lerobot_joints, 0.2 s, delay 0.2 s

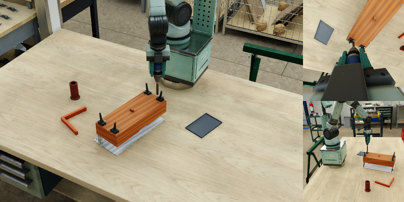R joints 23 20 43 127 -21 40 5, 347 57 262, 0 0 -100, 50 -87 0, 37. Camera 1664 733 1239, -70 -38 -61, -47 88 0
{"j1.pos": 23.3, "j2.pos": 20.3, "j3.pos": 43.2, "j4.pos": 127.5, "j5.pos": -21.5, "j6.pos": 40.0, "j7.pos": 5.2, "grip.pos": 39}

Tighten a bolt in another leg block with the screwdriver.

{"j1.pos": 22.3, "j2.pos": 21.3, "j3.pos": 42.1, "j4.pos": 128.0, "j5.pos": -22.7, "j6.pos": 38.6, "j7.pos": 6.4, "grip.pos": 29}
